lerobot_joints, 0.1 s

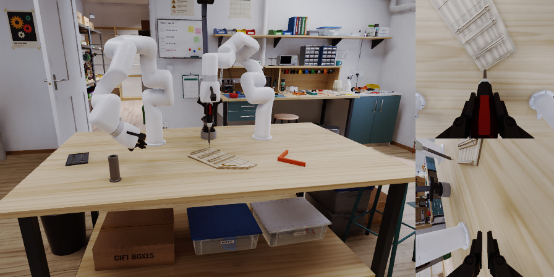R joints -12 14 -17 133 21 83 -93, 314 -389 842, -47 60 -64, 55 -36 -75, 8. L joints -17 -40 69 127 38 73 33, 238 -38 981, 0 0 -100, 0 -100 0, 28. Camera 1562 -283 1245, -94 17 -30, 17 98 0
{"right_j1.pos": -12.1, "right_j2.pos": 14.4, "right_j3.pos": -16.9, "right_j4.pos": 132.6, "right_j5.pos": 20.5, "right_j6.pos": 82.7, "right_j7.pos": -92.6, "right_grip.pos": 9, "left_j1.pos": -17.3, "left_j2.pos": -39.6, "left_j3.pos": 68.5, "left_j4.pos": 127.5, "left_j5.pos": 38.3, "left_j6.pos": 73.5, "left_j7.pos": 33.2, "left_grip.pos": 32}

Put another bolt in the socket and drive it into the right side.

{"right_j1.pos": -12.7, "right_j2.pos": 12.2, "right_j3.pos": -21.1, "right_j4.pos": 133.8, "right_j5.pos": 16.4, "right_j6.pos": 78.6, "right_j7.pos": -78.7, "right_grip.pos": 10, "left_j1.pos": -17.2, "left_j2.pos": -39.7, "left_j3.pos": 68.4, "left_j4.pos": 127.4, "left_j5.pos": 38.3, "left_j6.pos": 73.5, "left_j7.pos": 33.2, "left_grip.pos": 0}
